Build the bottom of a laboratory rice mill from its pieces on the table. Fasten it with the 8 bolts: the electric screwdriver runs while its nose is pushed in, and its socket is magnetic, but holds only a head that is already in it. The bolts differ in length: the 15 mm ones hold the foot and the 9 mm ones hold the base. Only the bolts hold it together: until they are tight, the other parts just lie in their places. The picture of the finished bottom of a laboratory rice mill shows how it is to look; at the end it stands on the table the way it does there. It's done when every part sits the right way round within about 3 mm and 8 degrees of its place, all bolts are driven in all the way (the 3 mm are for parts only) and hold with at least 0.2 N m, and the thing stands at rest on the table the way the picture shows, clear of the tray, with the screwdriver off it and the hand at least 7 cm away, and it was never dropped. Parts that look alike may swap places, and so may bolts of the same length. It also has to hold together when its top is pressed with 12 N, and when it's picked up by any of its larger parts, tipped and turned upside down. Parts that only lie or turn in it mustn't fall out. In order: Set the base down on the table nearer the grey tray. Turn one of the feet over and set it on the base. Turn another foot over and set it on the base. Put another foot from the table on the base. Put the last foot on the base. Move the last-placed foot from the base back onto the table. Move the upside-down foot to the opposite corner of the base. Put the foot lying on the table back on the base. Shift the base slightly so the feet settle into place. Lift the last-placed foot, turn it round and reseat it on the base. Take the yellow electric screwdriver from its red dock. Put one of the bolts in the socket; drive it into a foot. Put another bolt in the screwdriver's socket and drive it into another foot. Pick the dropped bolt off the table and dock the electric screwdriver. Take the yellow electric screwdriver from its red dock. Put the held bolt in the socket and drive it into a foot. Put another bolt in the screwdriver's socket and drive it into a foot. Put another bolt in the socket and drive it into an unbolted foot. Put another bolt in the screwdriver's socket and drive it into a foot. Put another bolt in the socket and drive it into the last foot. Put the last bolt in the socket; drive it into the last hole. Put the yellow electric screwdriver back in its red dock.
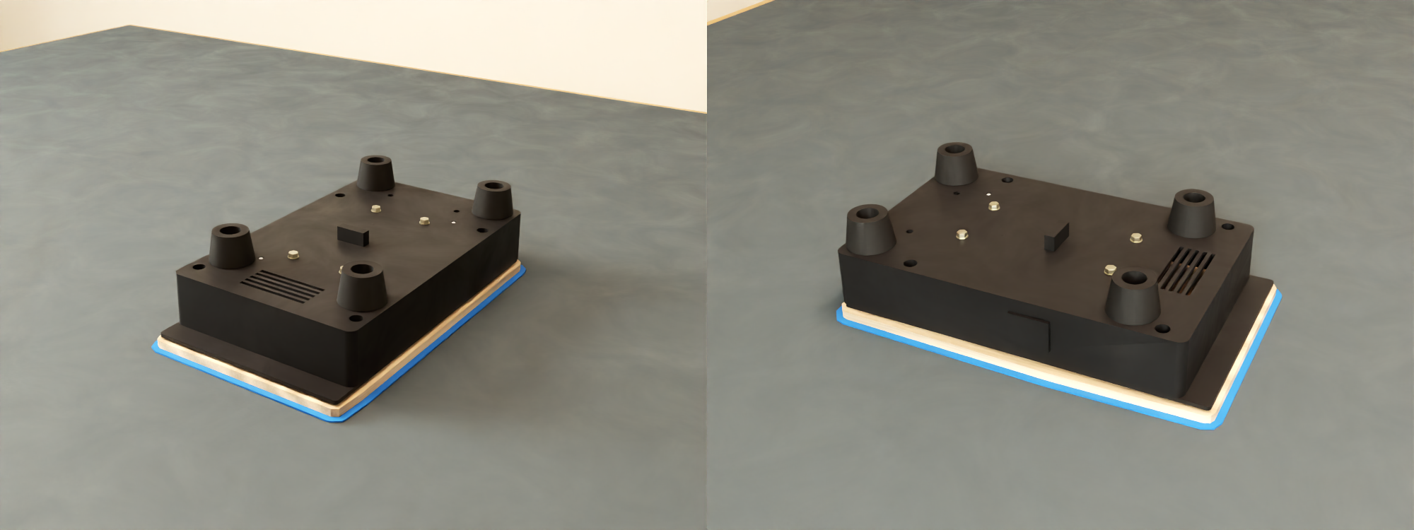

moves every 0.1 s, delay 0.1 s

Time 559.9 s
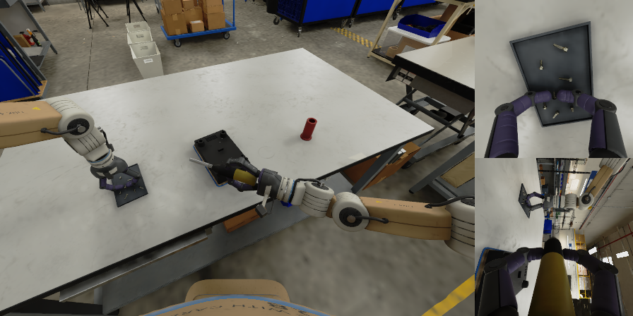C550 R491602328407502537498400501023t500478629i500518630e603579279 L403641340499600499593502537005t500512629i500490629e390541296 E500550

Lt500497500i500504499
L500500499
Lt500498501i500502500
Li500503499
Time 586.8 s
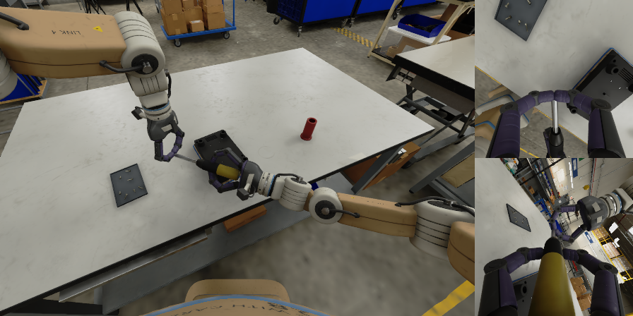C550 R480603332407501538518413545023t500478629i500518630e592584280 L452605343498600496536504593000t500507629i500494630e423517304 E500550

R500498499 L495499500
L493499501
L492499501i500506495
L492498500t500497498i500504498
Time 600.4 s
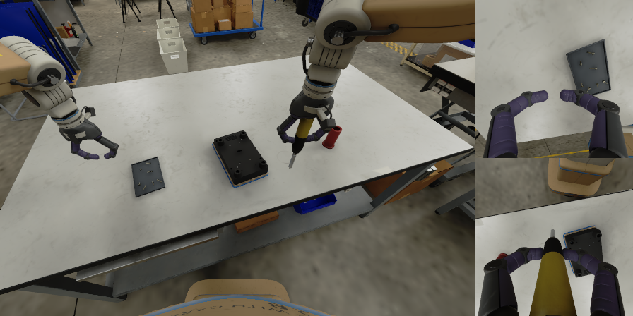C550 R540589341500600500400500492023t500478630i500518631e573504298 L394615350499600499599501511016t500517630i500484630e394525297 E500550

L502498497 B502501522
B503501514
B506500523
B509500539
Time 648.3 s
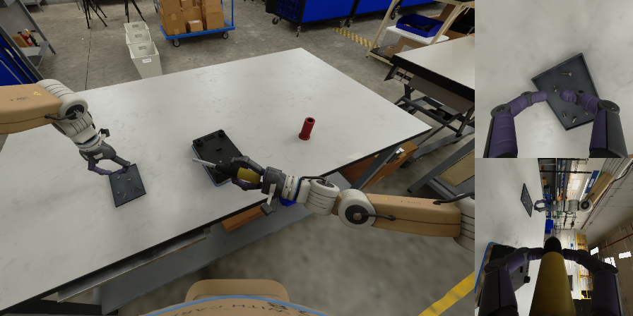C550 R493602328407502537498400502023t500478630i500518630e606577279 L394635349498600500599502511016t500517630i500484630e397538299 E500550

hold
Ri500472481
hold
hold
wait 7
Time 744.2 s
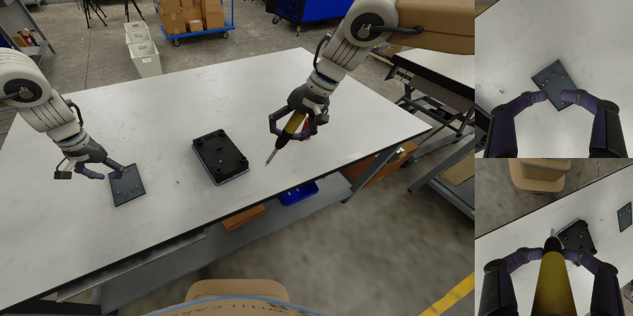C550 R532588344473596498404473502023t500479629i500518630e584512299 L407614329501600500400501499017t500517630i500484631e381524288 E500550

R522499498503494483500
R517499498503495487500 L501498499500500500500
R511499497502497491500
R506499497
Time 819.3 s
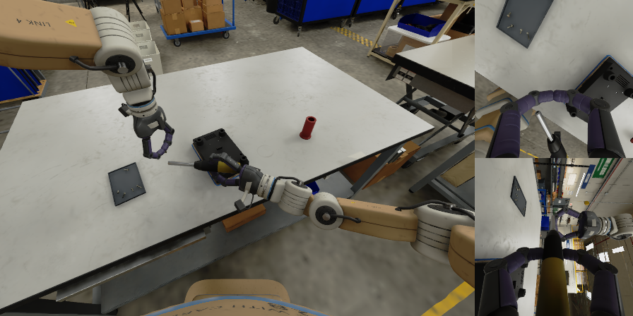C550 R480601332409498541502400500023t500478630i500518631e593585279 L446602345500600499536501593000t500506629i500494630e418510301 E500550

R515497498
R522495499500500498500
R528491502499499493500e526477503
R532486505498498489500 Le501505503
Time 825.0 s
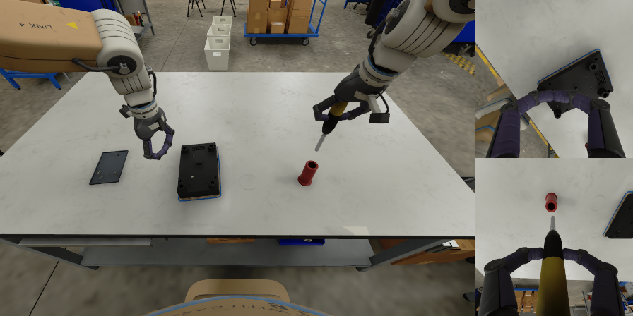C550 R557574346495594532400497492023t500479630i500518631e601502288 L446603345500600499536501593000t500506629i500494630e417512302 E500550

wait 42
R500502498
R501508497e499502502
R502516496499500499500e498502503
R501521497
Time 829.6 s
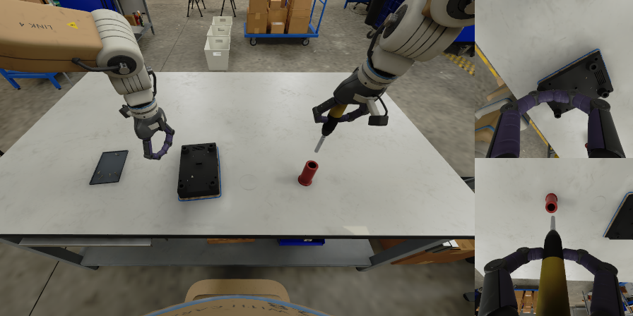C550 R558576345495595532400497492023t500479630i500518631e601502288 L446603345500600499536501593000t500506629i500494630e417512302 E500550

R501520497
R501516498500501500500
R500509498
R500504498
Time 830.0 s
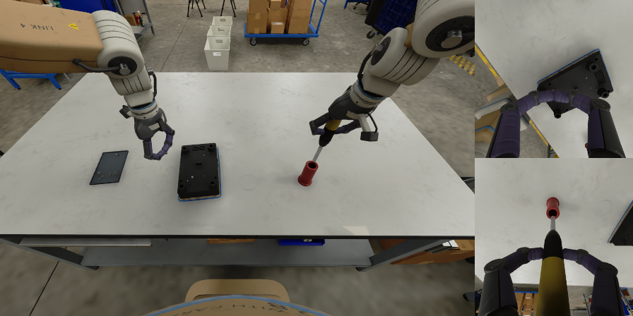C550 R558586345496595531400498492023t500479630i500518631e602506290 L446604345500600499536501593000t500506629i500494630e417512302 E500550

R500501498
hold
hold
hold
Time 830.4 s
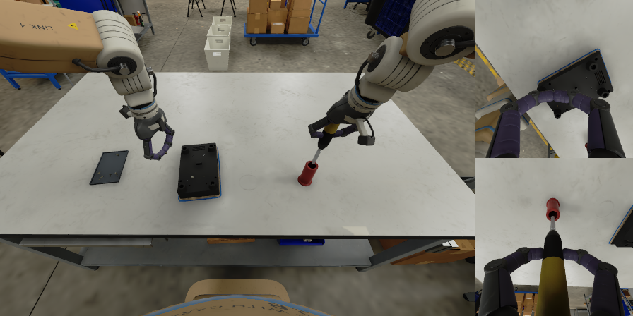C550 R558588345496595531400498493023t500479630i500518631e602507290 L446604345500600499536501593000t500506629i500494630e417512302 E500550

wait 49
R499501498
R499505498
R500511498
R500516498
R500520498e497510505
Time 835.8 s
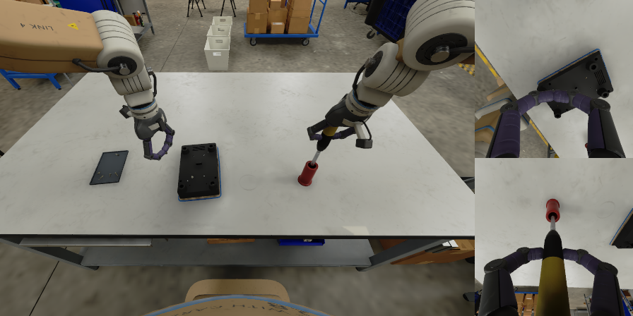C550 R558591345496595531400498493023t500479630i500518631e602509291 L446604345500600499536501593000t500506629i500494630e417512302 E500550

R500522499
R499522499
R499521498
R500519498
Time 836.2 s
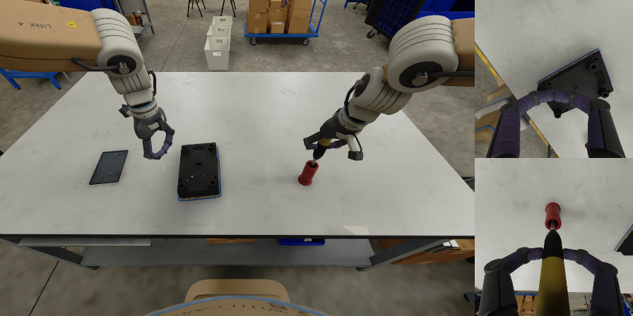C550 R558600345496595531400498493023t500479630i500518631e602514293 L446603345500600499536501593000t500506629i500494630e417512302 E500550

R500515499
R499511498
R499507498
R499505498
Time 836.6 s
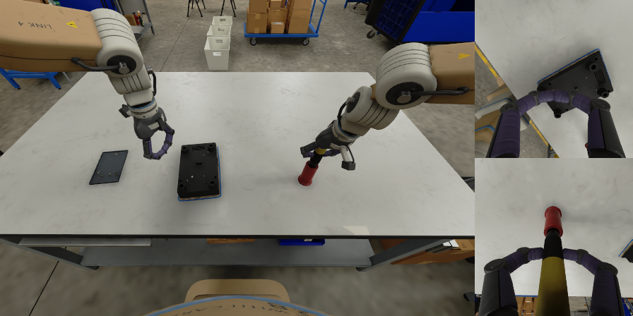C550 R558608345496595531400498493023t500479630i500518631e602518294 L446603345500600499536501593000t500506629i500494630e417512302 E500550

R500503499
R500501499
R500500499
hold
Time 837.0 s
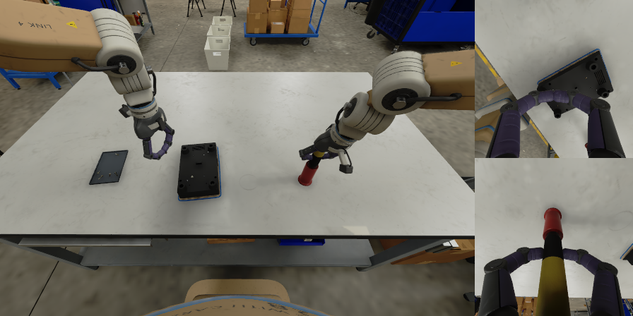C550 R558610345496595531400498493023t500479630i500518631e602520295 L446603345500600499536501593000t500506629i500494630e417512302 E500550

hold
Rt500519489
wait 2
Rt500516491i500474483
Rt500513493i500479487
Rt500507497i500488494
Rt500501500i500498500
R500499499t500498500i500502500
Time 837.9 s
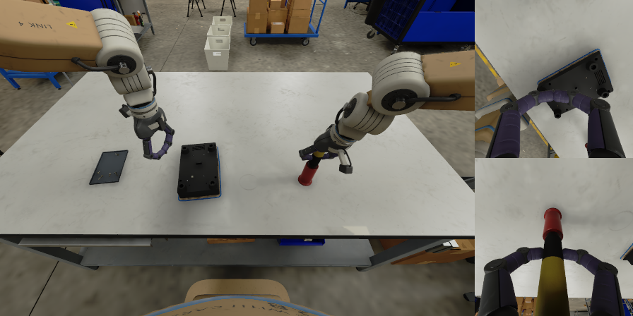C550 R558611345496595531400498493023t500478630i500518631e602520295 L446603345500600499536501593000t500506629i500494630e417512302 E500550

Rt500496499i500503500
Rt500493499i500508499
hold
Rt500499501
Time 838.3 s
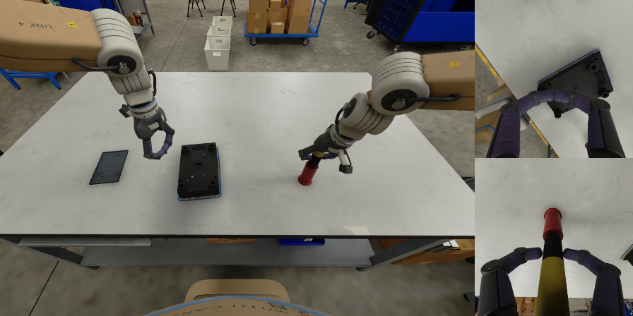C550 R558611345496595531400498493032t500474629i500522631e602520295 L446603345500600499536501593000t500506629i500494630e417512302 E500550

Ri500501500
Rt500497500i500505500
Rt500496500
Ri500504500
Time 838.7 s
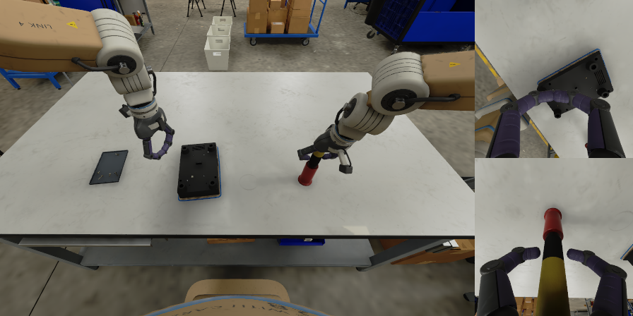C550 R558611345496595531400498493040t500471630i500528631e602520295 L446603345500600499536501593000t500506629i500494630e417512302 E500550

R500498498
R500497498
R500495499499500500500
R500495499497500499500
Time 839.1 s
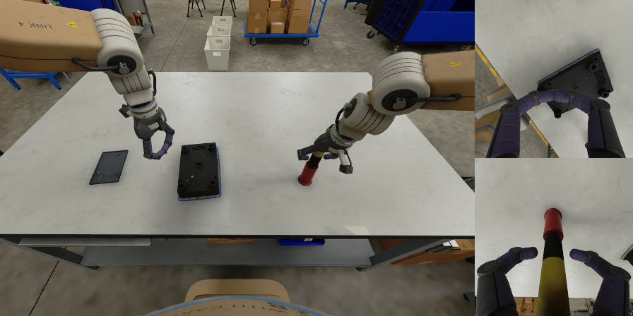C550 R559611345496595531400498493047t500468630i500531631e602520295 L446603345500600499536501593000t500506629i500494630e417512302 E500550

R499496499494499498500
R499497499491499498500
R500498499488500498500
R500499498487500498500
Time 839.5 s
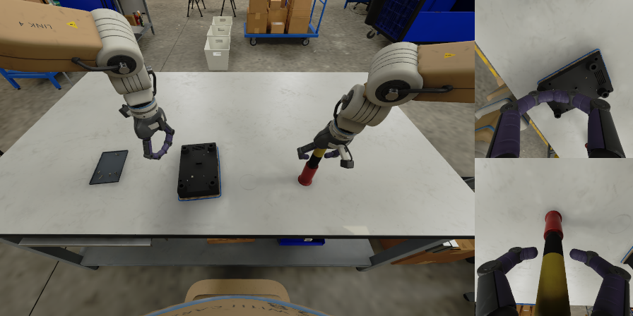C550 R559610345497597523400499492047t500468630i500531631e598519296 L446603345500600499536501593000t500506629i500494630e417512302 E500550

R500499498487500497500
R500499498489500498500
R499499499491500498500
R499498499495500499500
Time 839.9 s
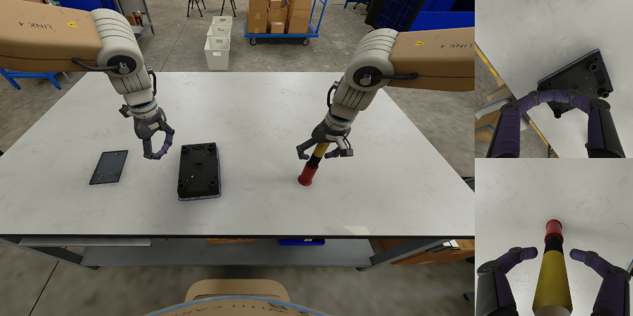C550 R559610344500600505400500492047t500468630i500531631e590519300 L446603345500600499536501593000t500506629i500494630e417512302 E500550

hold
hold
hold
hold
hold
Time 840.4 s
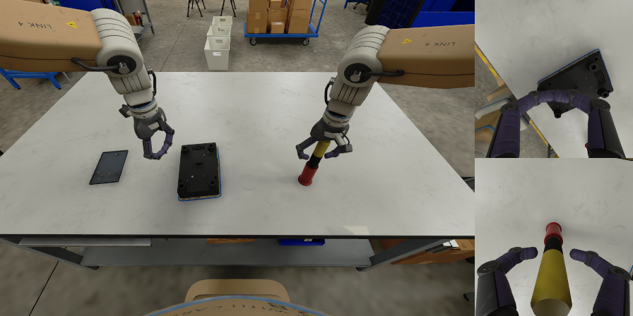C550 R559610344501600500400501492047t500468630i500531631e586519301 L446603345500600499536501593000t500506629i500494630e417512302 E500550

R500499498
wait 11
R500499499
R500502499
R499503499
R499503499
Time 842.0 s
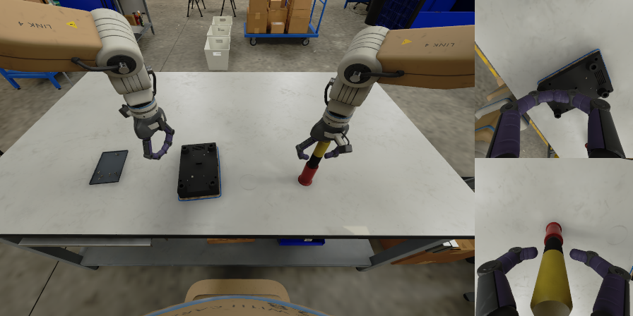C550 R559610344501600500400501492047t500468630i500531631e586520301 L446603345500600499536501593000t500506629i500494630e417512302 E500550

R500502499501500501500
R500502499
R500501499500500500500
hold
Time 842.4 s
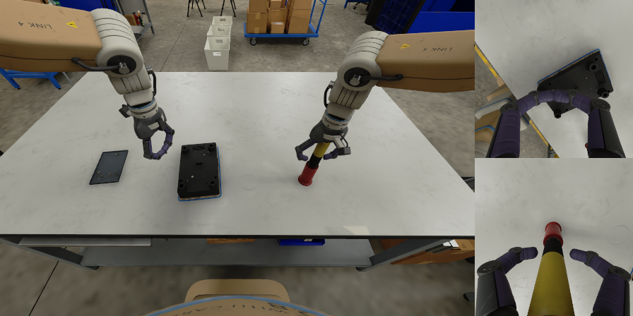C550 R558612344500600501400500492047t500468630i500531631e587521301 L446603345500600499536501593000t500506629i500494630e417512302 E500550

R500499498
Rt500502500i500496500
Rt500504500i500495500
Ri500495500
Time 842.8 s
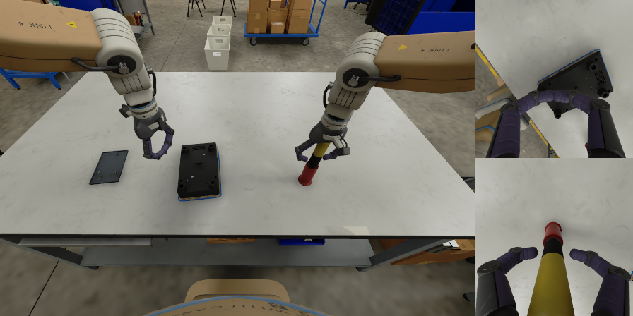C550 R558612344500600501400500492046t500468630i500531631e586521301 L446603345500600499536501593000t500506629i500494630e417512302 E500550

Rt500507500i500495500
Ri500495500
Ri500495500
Rt500502500i500495500
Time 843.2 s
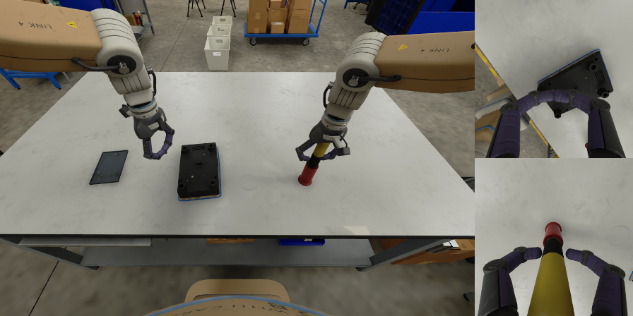C550 R558612344500600501400500492032t500475630i500525630e586521301 L446603345500600499536501593000t500506629i500494630e417512302 E500550

Rt500497500i500495500
Ri500495500
Rt500501499i500497499
Rt500511495i500486492
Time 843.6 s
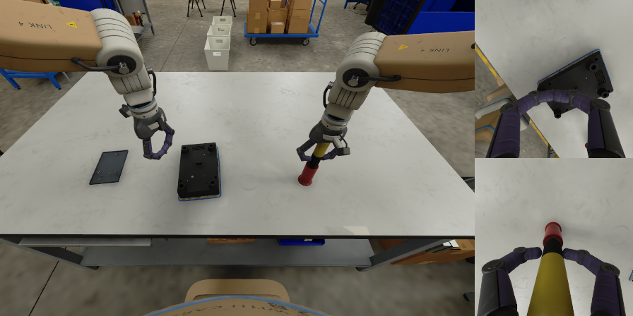C550 R558612344500600501400500492029t500474630i500519631e586521301 L446603345500600499536501593000t500506629i500494630e417512302 E500550

Rt500518491i500476484
Rt500519489i500473480
Rt500518490i500473481
Rt500520489i500471480
hold
hold
R499497498
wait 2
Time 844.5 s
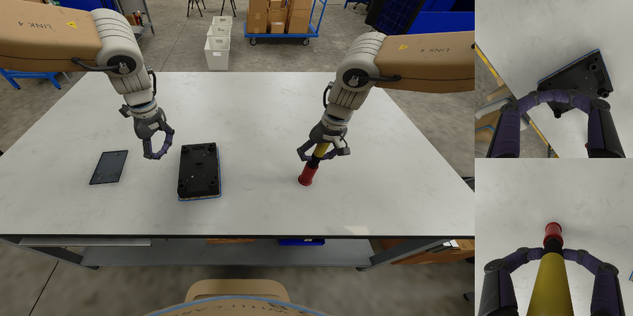C550 R558612344500600501400500492024t500478630i500519630e586521301 L446603345500600499536501593000t500506629i500494630e417512302 E500550

hold
hold
R500498499
hold
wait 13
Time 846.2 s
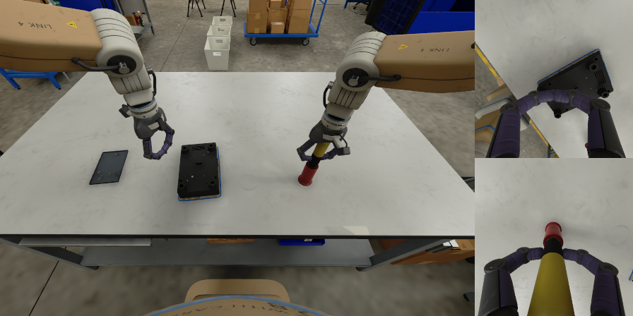C550 R558612344500600501400500492024t500478630i500519630e586521301 L446603345500600499536501593000t500506629i500494630e417512302 E500550

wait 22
R499497498 L498499498
R499495498 L495498498
R500490499 L490498499
R500485499 L485498499
R499479498 L480498498e488505499
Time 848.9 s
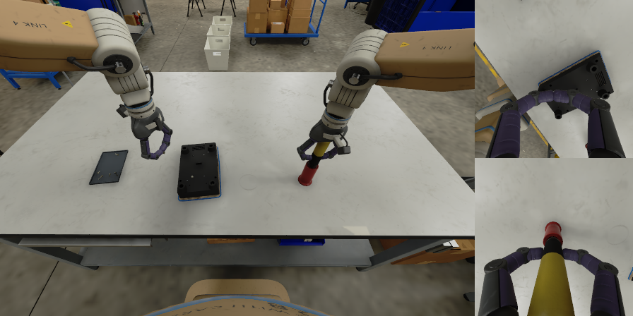C550 R558611344500600501400500492023t500478630i500519630e586520301 L444603344500600499536501593000t500506629i500494630e415511301 E500550

R499473498 L476498498
R500468498 L476498498
R500465499 L478498498
R496468499500501502500e493480495 L483498498
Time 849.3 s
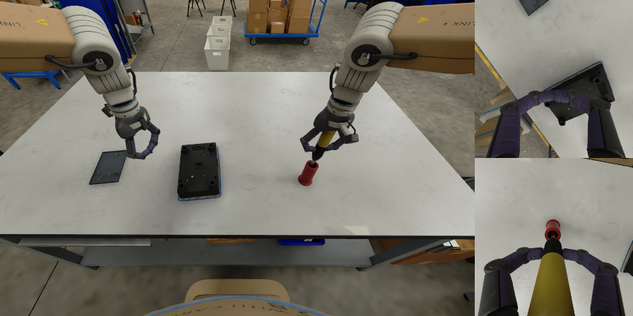C550 R558600344500600501400500492023t500478630i500519630e587514299 L434603344500600499536501593000t500506629i500494630e408512300 E500550

R491472498499502506500 L489498499501501501500
R484477497499503510500 L494499499
R477484496499504515500i500470479 L498499499
R472492494499505519500
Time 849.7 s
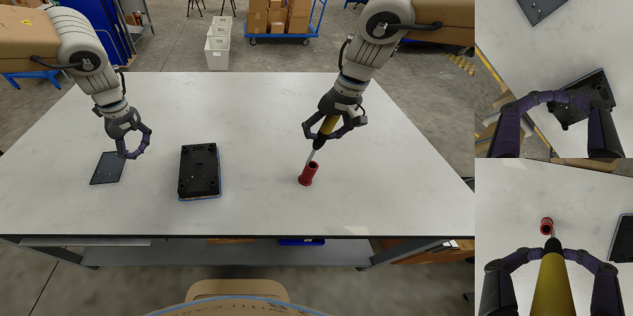C550 R554589344492600501400492495023t500479630i500519631e587508297 L429603345500600499537501593000t500506629i500494630e405512299 E500550

R467497494500506523500
R463500494500507524500
R462502493501507524500
R460504492502507525500
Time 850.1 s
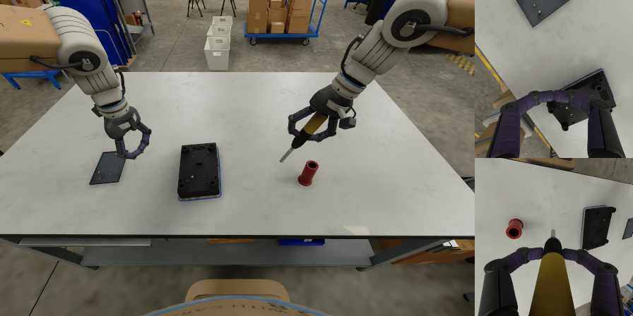C550 R539587343463593502407463503023t500478630i500518631e598515295 L429603345499600499537501593000t500506629i500494630e405512299 E500550

R460505491502507525500
R459506490502507524500
R458507489503507523500e512539495
R457508488504507523500
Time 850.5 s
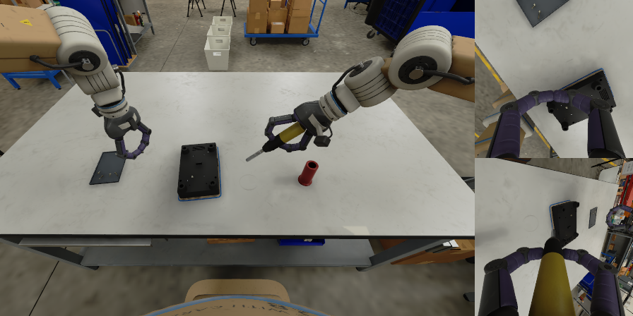C550 R521590340434574510426433510023t500478630i500518631e607531293 L429603345499600499537501593000t500506629i500494630e405512299 E500550

R458509488504507522500
R458510488504506521500
R458511487505506520500
R457511487505506520500
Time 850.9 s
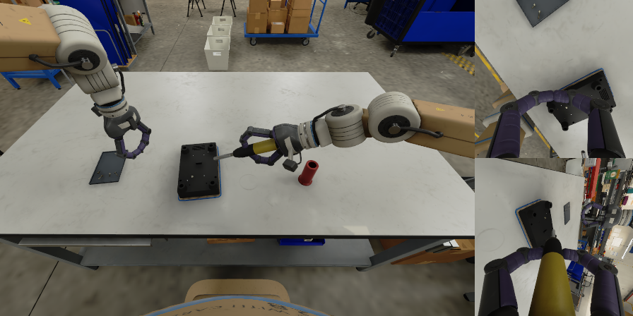C550 R502593336416550520451413512023t500478630i500518631e608548292 L429602345499600499537501593000t500506629i500494630e405512299 E500550

R458510488505506519500e477547494
R458511490506506518500
R458512491506506517500
R460511492505506515500
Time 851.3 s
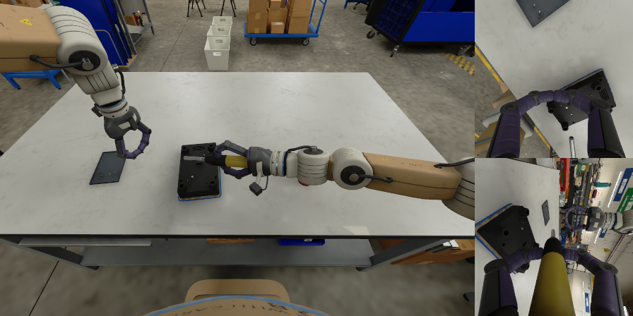C550 R484598332408523530478403508023t500478630i500518631e599568289 L429603345499600499537501593000t500506629i500494630e405512299 E500550

R464508493505505513500
R470505495504503509500
R476503498502502506500e472513497
R482501500501502503500
